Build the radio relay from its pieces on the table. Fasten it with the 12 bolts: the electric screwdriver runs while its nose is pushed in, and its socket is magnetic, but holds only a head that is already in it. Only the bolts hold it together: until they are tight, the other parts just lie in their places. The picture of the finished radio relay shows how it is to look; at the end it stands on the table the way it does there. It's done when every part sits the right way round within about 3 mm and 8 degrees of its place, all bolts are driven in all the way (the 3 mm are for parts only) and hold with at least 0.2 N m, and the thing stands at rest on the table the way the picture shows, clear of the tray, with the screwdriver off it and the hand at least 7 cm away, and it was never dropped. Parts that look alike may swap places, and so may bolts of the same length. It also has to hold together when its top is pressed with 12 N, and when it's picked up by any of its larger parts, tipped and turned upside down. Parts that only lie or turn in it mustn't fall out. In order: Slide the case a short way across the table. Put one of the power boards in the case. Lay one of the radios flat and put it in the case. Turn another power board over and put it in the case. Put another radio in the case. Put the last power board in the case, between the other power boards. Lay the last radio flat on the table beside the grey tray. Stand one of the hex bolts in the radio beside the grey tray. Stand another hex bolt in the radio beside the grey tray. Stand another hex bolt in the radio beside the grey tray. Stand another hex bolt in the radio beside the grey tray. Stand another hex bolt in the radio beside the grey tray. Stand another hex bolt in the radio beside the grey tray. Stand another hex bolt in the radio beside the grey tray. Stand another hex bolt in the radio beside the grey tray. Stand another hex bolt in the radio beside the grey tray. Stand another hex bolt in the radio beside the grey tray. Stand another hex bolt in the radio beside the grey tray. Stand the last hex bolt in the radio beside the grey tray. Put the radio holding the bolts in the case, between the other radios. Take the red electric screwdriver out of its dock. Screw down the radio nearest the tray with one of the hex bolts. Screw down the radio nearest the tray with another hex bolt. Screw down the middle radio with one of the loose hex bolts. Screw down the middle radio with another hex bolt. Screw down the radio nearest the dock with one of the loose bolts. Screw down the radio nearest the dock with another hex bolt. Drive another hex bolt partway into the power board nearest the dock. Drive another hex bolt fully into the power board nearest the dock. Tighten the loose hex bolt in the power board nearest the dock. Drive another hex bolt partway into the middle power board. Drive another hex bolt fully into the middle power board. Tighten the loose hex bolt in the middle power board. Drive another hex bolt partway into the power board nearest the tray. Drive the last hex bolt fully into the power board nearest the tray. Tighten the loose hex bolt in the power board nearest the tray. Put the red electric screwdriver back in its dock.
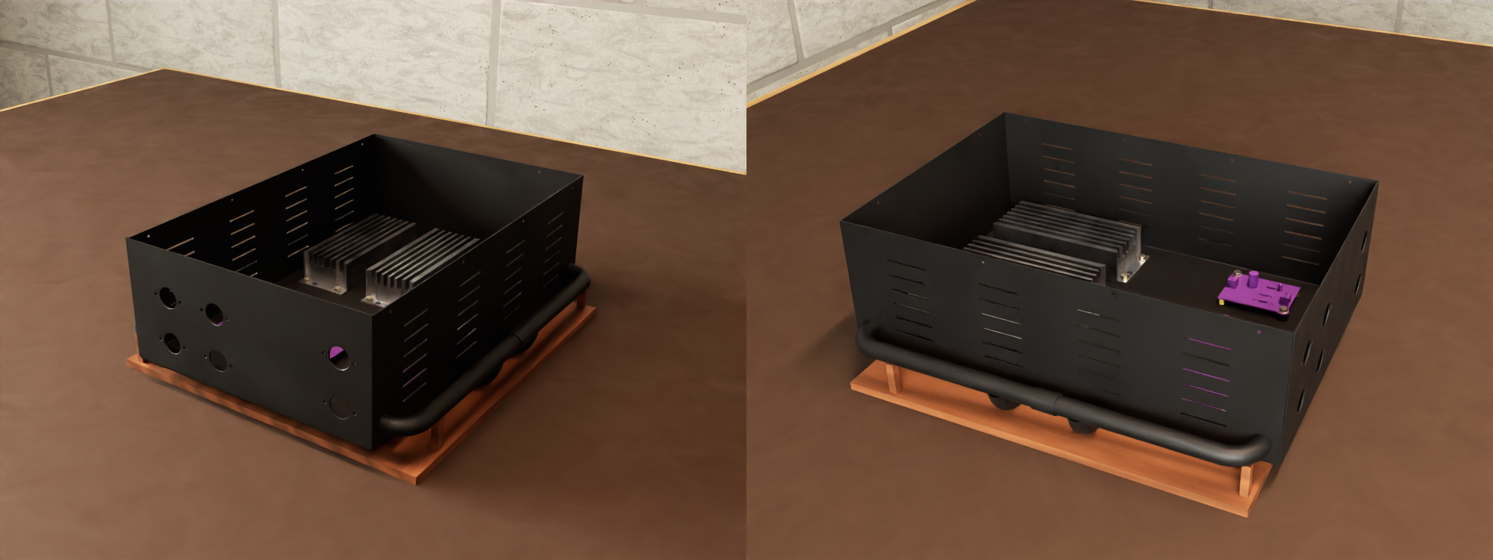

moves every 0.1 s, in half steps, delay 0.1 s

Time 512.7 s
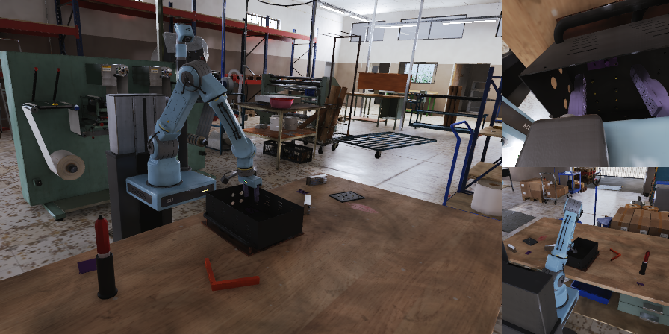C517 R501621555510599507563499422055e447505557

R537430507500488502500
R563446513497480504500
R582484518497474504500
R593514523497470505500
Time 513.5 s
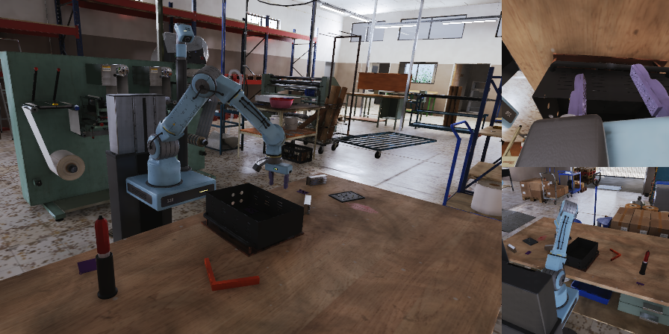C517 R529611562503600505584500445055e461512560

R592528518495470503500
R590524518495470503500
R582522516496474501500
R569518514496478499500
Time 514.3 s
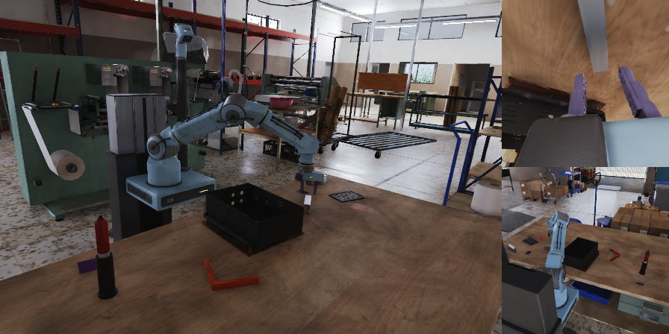C517 R560621568499600500598501478041e486537566

hold
hold
hold
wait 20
R502500502500498500494
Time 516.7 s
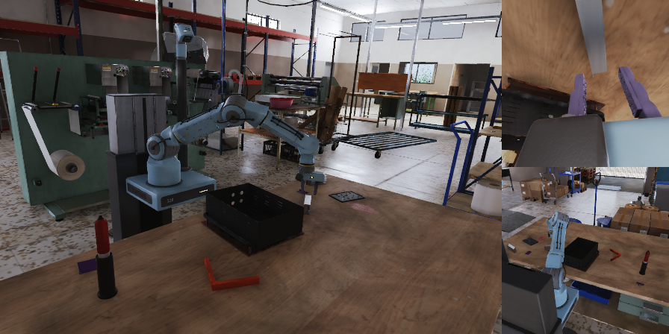C517 R560621568500600500597500478041e486537566

R504508509
R507518518
R509532528
R512542533498498500500
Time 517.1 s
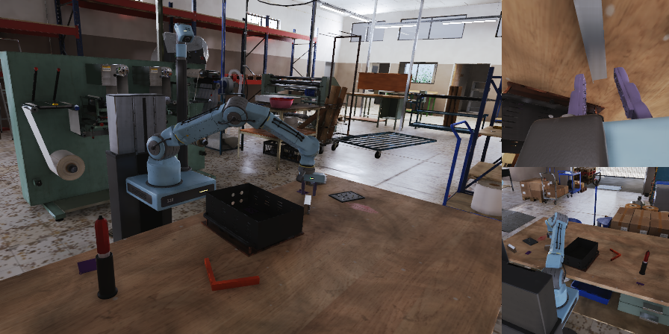C517 R561624571500600500598500479035e487538567

R509542524
R506534509
R502524500
R502516500
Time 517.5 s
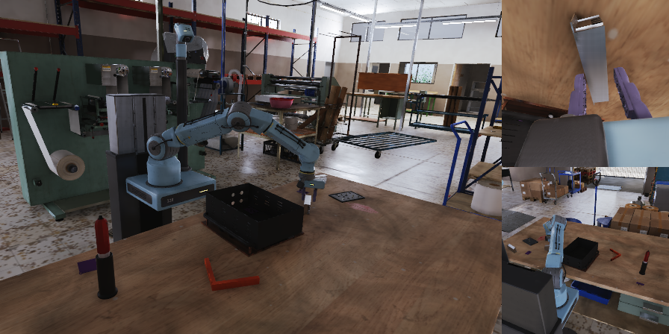C517 R563632575500600499598500479035e490543570

R502508500
R502502500500500500487
hold
hold
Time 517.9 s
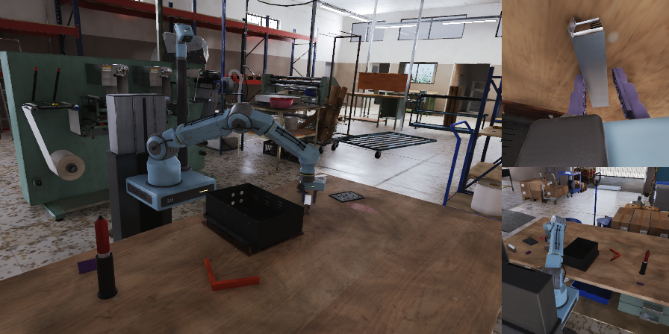C517 R563633575500600499598500479027e491545570

hold
hold
R500500500500500500494
hold
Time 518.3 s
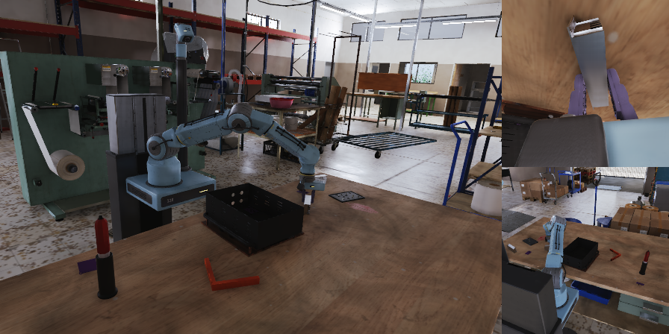C517 R563633575500600499598500479026e491545570

hold
hold
Re502492511
hold
hold
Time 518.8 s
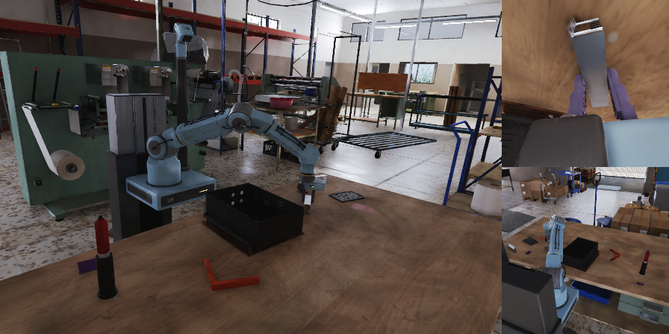C517 R563633575500600499598500479026e491544571

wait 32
R500494500
R500484500
R500468500500502498500
R500454500499506496500
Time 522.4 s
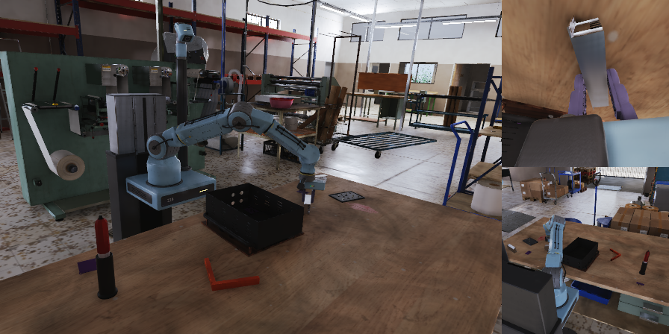C517 R563632575499600499598500479026e491543571

R500460500498512489500
R500482502495520483500
R502500502494524480500
R501504504492526480500
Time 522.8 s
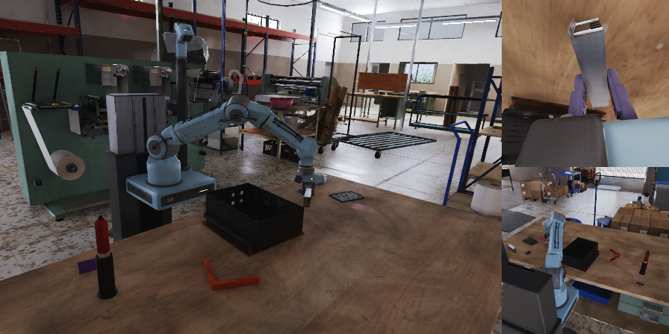C517 R563626575507600497595492470026e488536572

R502504502490528480500
R502502502490528480500
R500504500488528479500
R498504500485528481500
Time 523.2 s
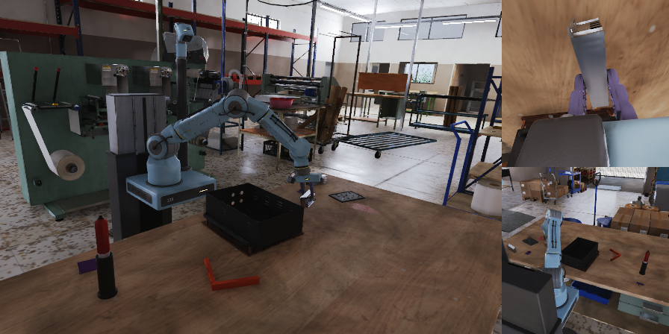C517 R564627575520597488585476453026e486530578

R498504502485528481500
R498504502485528483500
R498504502485530483500
R498504500483530484500
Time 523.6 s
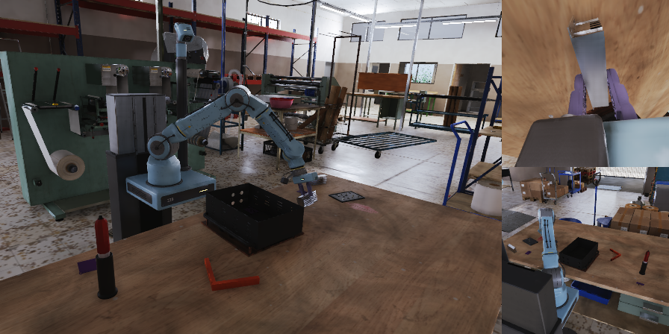C517 R563628575530591473569460440026e487527592

R496504499480528486500
R496502499480528486500
R496502501480528486500
R496502501478530487500
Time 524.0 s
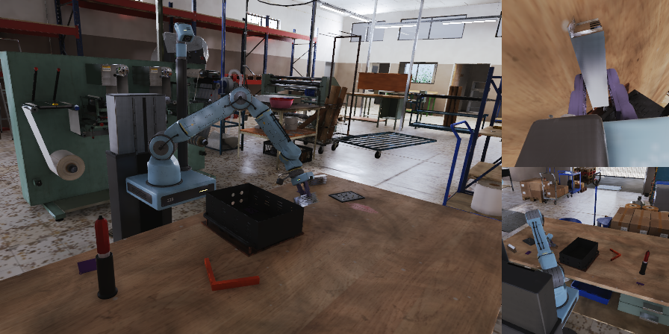C517 R563629575532583455549445433026e490529610

R496504501478530489500
R496504499477528491500
R494504499479526492500
R496504501481522492500
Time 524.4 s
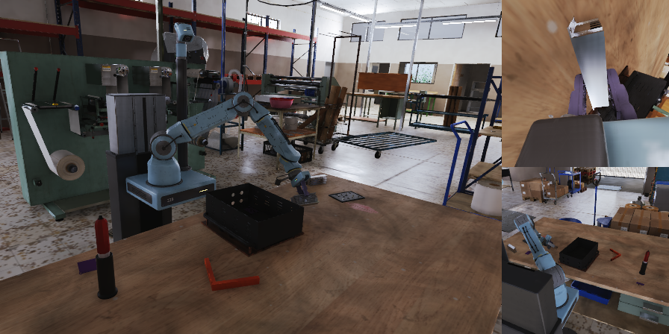C517 R562630575527572436529431434026e492537626

R496510501487516495500
R498522502492508498500
R500524500496504499500
R500518500
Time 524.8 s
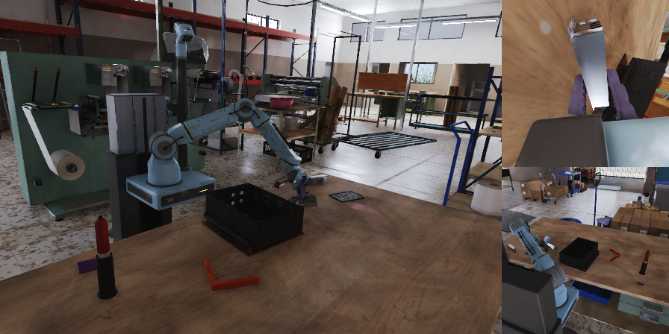C517 R561633575521565427518424438026e493545633

R498512500494500499500
R498508502488500498500
R499506504482500496500
R501504504479500494500
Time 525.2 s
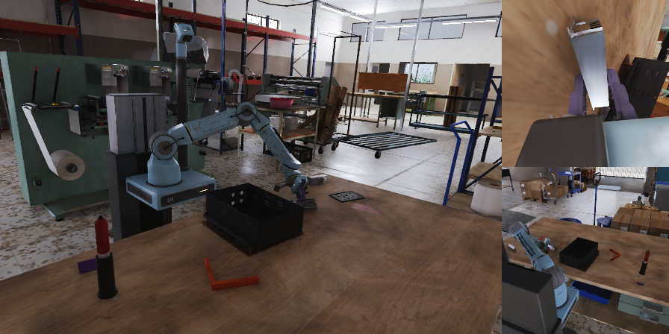C517 R561636575521561424517421442026e494549636

R501504504481500494500
R499504504485500495500
R498502502487500495500
R498502502486500497500
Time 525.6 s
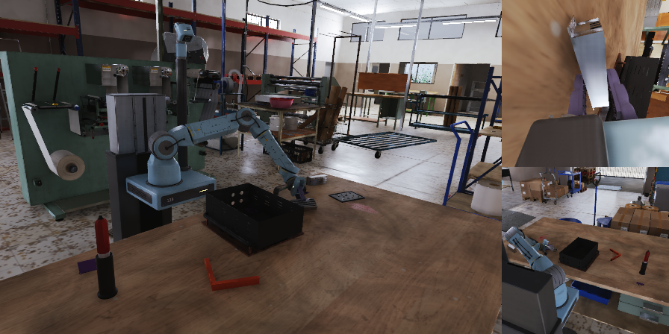C517 R561637576523549416514413453026e494557644

R500502502488500498500
R500502502490500498500
R498500502494500499500
hold
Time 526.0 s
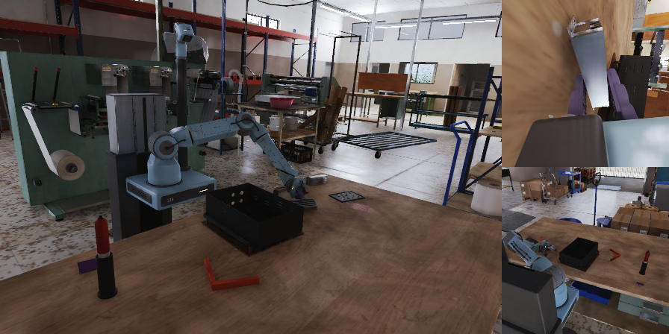C517 R561638576524542412512409460026e493563648

R498500500498500500516
hold
R500500500
hold
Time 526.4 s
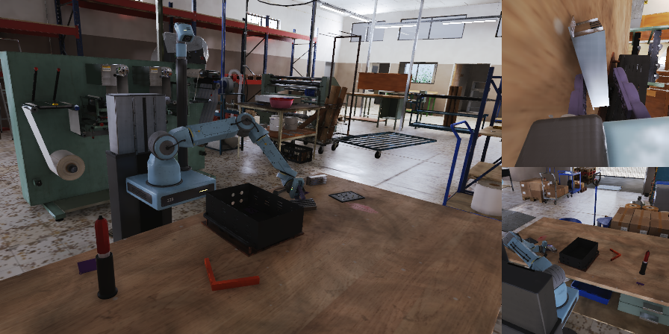C517 R561638576524540412512409461042e493564649

hold
R500500502
R499502504
R498502510
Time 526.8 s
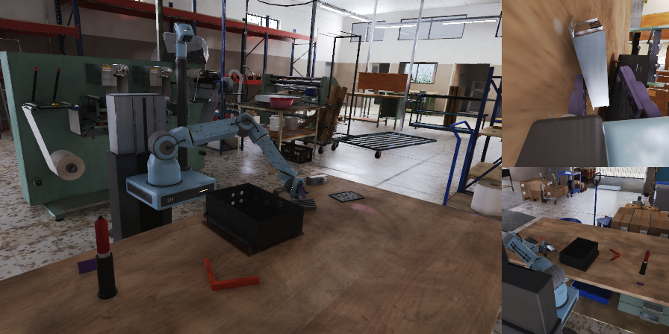C517 R561638577524540412512408461042e493564649

R496502511
R495500513
R497500514
R497498514
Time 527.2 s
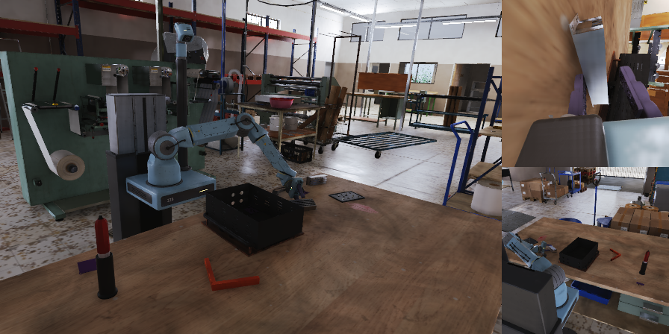C517 R560639579524540412512408461042e492564650

R497494514
R495486517
R493482517
R495482513
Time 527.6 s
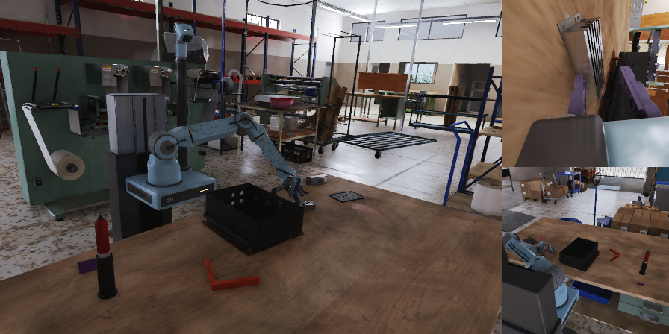C517 R559637582524540412512408462042e491562652

R496488507
R499496504
hold
hold
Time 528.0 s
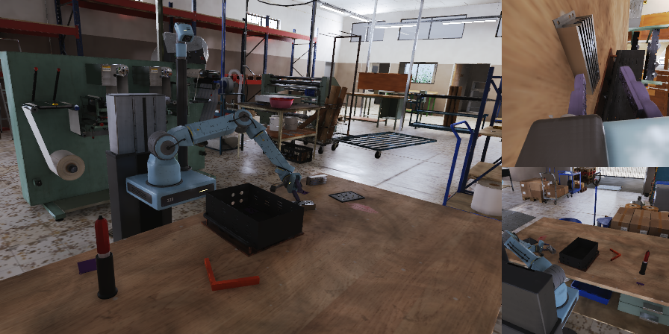C517 R558634584524540412512408462042e490560653

hold
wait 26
R500494500
R500486500
R500484500506502501500
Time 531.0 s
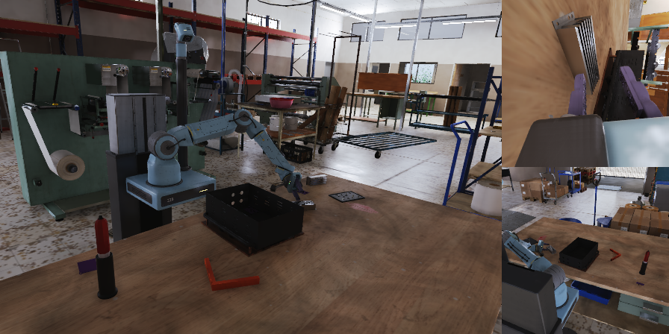C517 R558634584524540412512408461042e490559653

R500488498516504503500
R501496496522506504500
R501500496527508507500
R501502496529508508500
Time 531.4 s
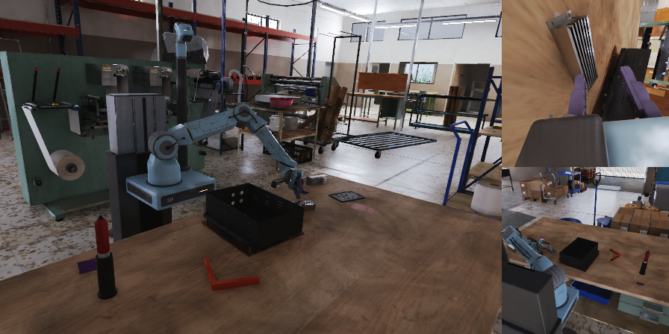C517 R559632584520551417513414450042e490553648

R501502496529508506500
R502502498531508506500
R502500498531508506500
R501500496532508504500
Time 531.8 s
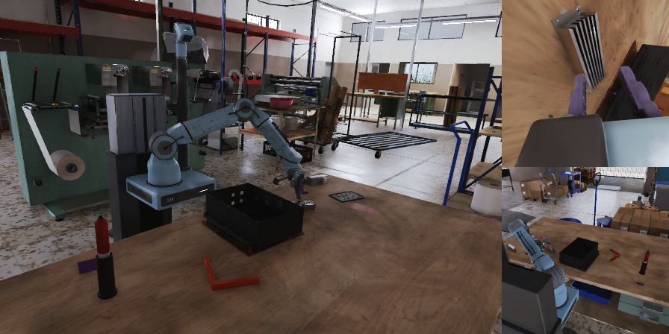C517 R559632583512570429513428432042e492544635

R500502498532508504500
R500502498530508504500
R502500498530508504500
R502500500532508502500
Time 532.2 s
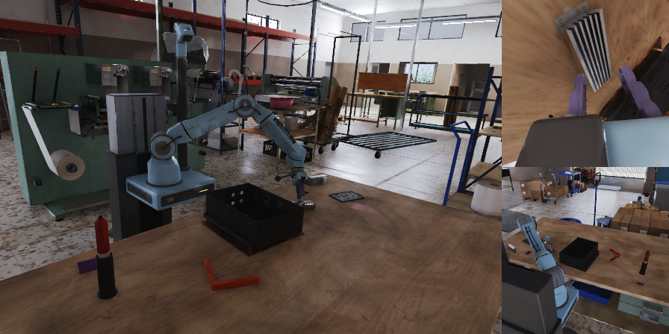C517 R559633583506584446510446416042e493538621

R502500498532510502500
R502500500532510502500
R504500501532508502500
R502500498530510502500
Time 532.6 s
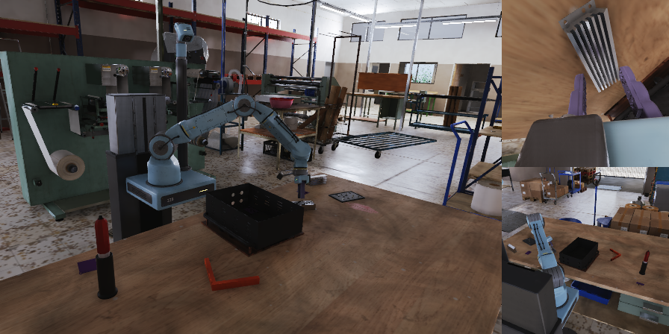C517 R560633583501595468505468405042e494536607

R502498498529512500500
R502498498527514499500
R504496499525518499500
R505498497520524500500
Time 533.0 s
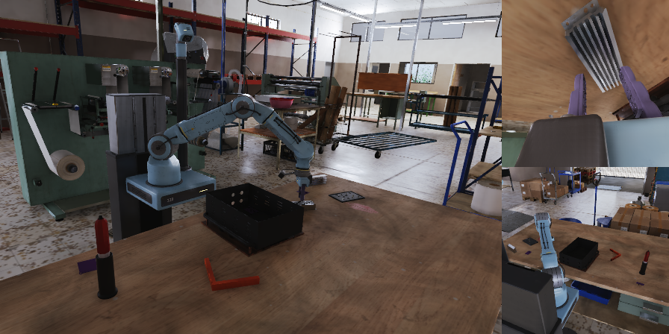C517 R560632583499599488495488401042e493535595

R503498496516528501500
R503498496512530500500
R503498495508530502500
R503496495504530501500
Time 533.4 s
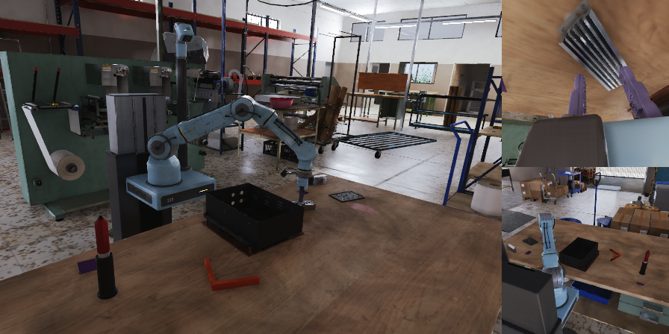C517 R561632582498600500474499403042e493537590

R503496495502530500517
R503496496500532502500
R503498495500532502500
R503498495502532502500
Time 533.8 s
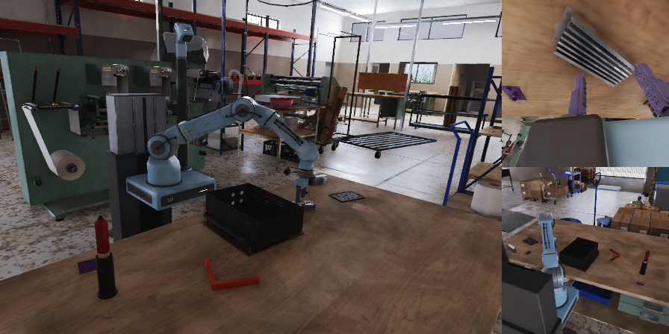C517 R562631581497600501452500412058e494538590

R503498495502532502500
R503498495502530502500
R503496496502530502500
R503496495502532502500
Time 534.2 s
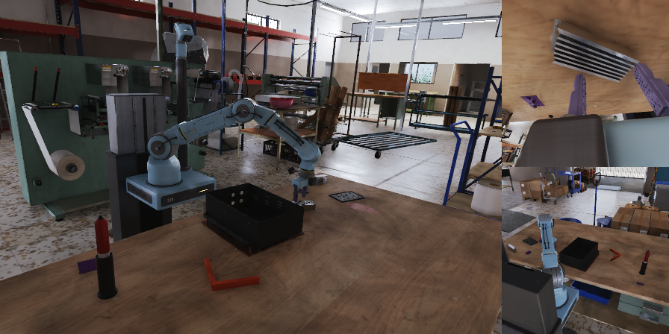C517 R562630579496600503432500426059e494539591

R505498497502532502500
R505498497502530500500
R505498495502530500500
R503496495502532500500
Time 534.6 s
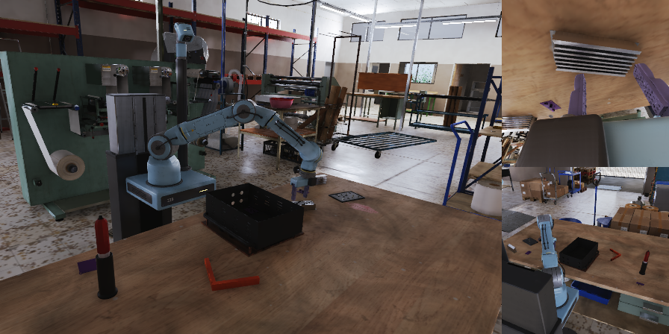C517 R563630579496600506417500444059e495540591

R503498495502532500500
R503496495502532500500
R503496495504532503500
R503498495504532501500
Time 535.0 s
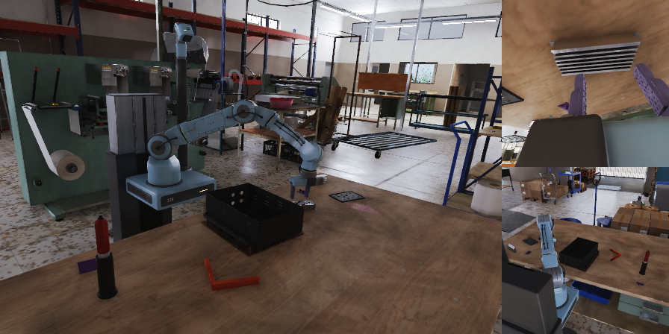C517 R564629578497600508406500466059e495540591

R503498495502530500500
R503496495502530500500
R505496495502532500500
R503498495502532500500
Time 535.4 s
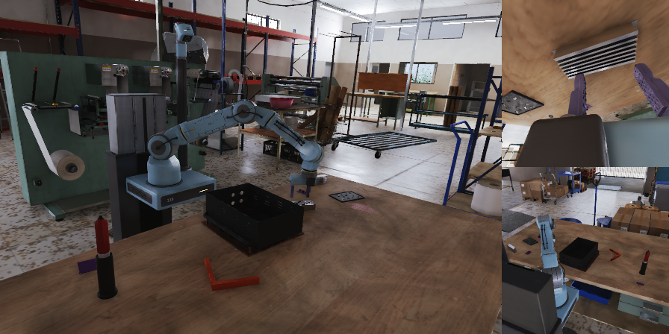C517 R565628576499599511401500490059e495541591

R503498496502532500500
R503496495502530498500
R505496495502530498500
R505496495502532500500
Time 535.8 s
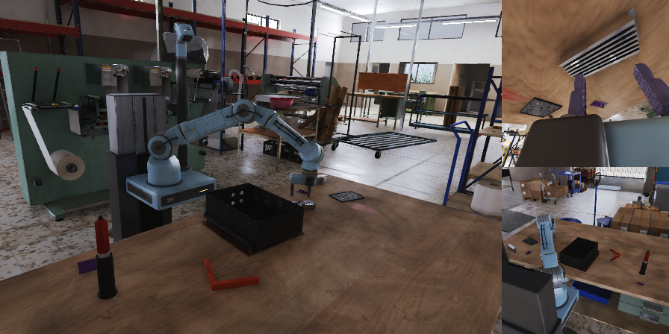C517 R565627575502599512401500514059e495540592

R505498495502532500500
R505498495502532498500
R505498493502532498500
R504498493502530498500
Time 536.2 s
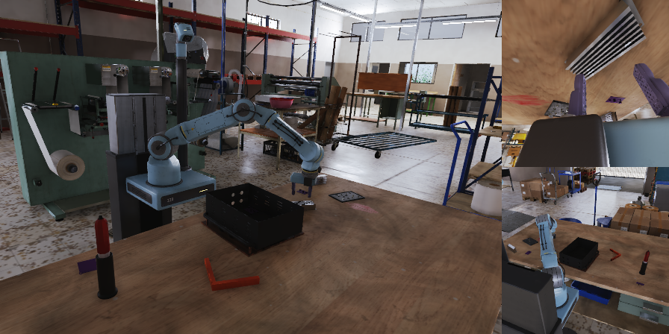C517 R567627574505599513407500538059e495540593

R503498495502530498500
R503496495502532498500
R503496495502532498500
R503498495502530498500
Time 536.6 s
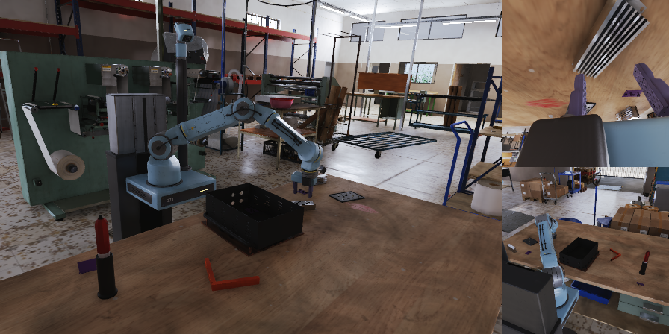C517 R567626573509599513419500559059e495540594

R504498493502530498500
R504498493500532498500
R505496493500532498500
R505496495502530498500
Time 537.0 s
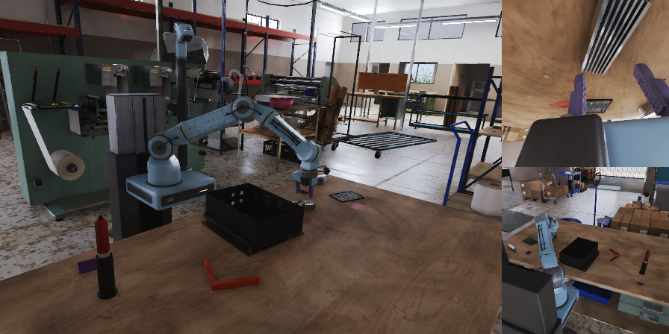C517 R568626571514598511435500576059e495539595

R505496495502532498500
R505498495500532498500
R503498495500530498500
R501498494500528498500
